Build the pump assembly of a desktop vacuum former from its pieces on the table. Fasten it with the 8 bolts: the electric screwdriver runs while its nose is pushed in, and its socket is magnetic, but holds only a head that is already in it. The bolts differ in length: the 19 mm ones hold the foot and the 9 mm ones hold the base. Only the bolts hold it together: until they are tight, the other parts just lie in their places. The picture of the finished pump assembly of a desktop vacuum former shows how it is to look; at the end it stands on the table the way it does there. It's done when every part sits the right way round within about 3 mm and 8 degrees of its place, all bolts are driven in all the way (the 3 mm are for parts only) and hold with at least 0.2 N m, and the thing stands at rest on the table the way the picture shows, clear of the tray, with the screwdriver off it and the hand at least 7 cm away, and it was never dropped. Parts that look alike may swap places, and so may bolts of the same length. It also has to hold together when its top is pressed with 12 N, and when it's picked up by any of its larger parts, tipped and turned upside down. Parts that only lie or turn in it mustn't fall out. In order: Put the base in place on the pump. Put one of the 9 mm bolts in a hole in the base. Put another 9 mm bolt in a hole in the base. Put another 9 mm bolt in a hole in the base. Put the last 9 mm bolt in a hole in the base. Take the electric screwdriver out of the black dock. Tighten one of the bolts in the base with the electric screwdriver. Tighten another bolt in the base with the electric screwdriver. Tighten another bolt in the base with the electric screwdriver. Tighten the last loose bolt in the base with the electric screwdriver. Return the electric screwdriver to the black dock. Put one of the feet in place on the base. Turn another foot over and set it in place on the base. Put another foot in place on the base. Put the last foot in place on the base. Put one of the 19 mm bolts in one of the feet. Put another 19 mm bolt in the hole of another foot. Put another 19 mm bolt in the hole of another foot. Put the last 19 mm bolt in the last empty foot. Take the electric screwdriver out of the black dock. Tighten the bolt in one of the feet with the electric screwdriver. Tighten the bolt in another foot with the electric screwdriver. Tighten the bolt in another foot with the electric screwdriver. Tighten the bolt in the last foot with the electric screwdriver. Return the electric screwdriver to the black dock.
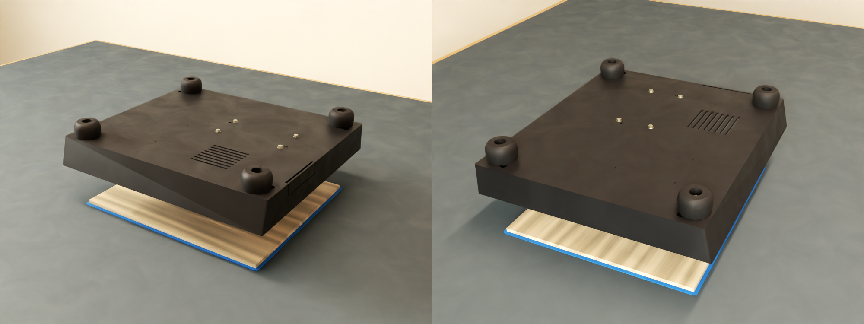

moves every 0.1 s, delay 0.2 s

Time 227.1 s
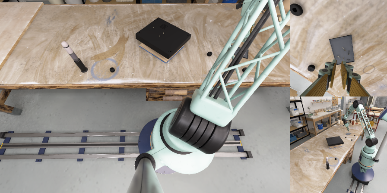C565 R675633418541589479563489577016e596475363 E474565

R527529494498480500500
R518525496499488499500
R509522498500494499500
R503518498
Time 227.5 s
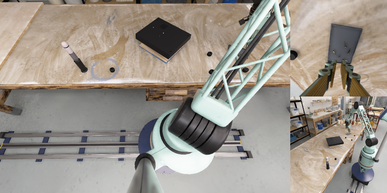C565 R688647415545589489535494594016e607480362 E474565

R500511499
hold
hold
hold
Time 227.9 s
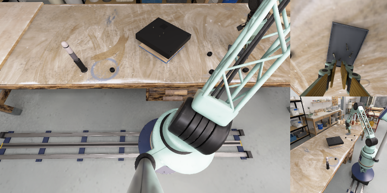C565 R690653414546589491532494595016e610484364 E474565

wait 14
R502503500500499500500
R503506501500498500500
R504508500500498500500
R504507500500498500500
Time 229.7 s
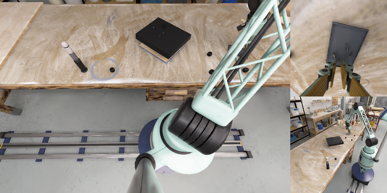C565 R690653414546588491531494595016e611484364 E474565

R503504500
hold
hold
hold
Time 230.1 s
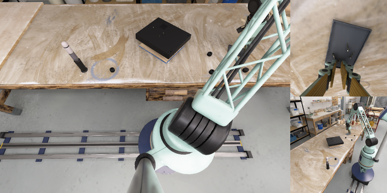C565 R692656414546589492529494596016e612485365 E474565

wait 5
R501502500500500499492
hold
hold
hold
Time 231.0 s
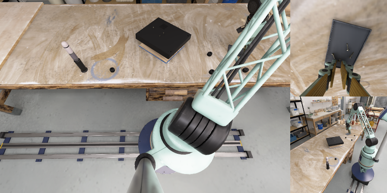C565 R692656414546588492529494596016e612486365 E474565

hold
hold
hold
hold
R500502500
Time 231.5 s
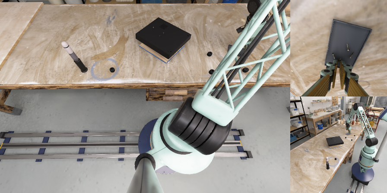C565 R692656414546588492529494596007e612486365 E474565

hold
hold
hold
hold
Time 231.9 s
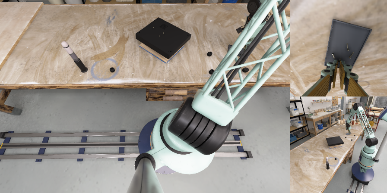C565 R692656414546588492529494596007e612486365 E474565

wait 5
R499498501
R499493502500501500500
R497492502500509500500
R495495502500520500500
R492499503500527500500
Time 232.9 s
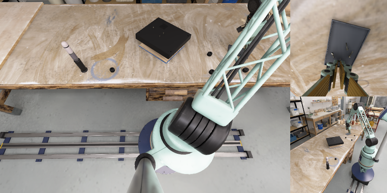C565 R691654415546588491530493595007e612485365 E474565

R491501502499529500500
R490501503499528500500
R491501503499528500500
R490500503499528500500
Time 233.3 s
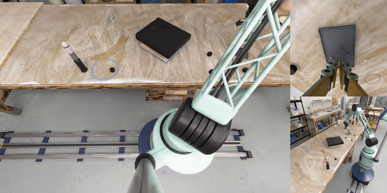C565 R688653415540588475563493577007e611490370 E474565

R491501503499528500500
R490502503500529500500
R491501502500529500500
R491501502500528501500
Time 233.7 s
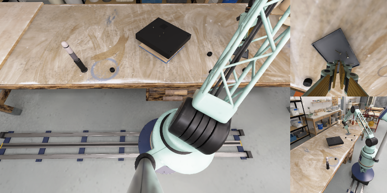C565 R684653417527588461588493546007e613498376 E474565

R491501502499527501500
R493502502499522501500
R495504502500514501500
R498505500500507500500
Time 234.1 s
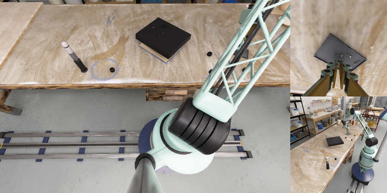C565 R680654418510588454599493508007e618506379 E474565

R500506500500503500504
R501504500
R501502500
hold
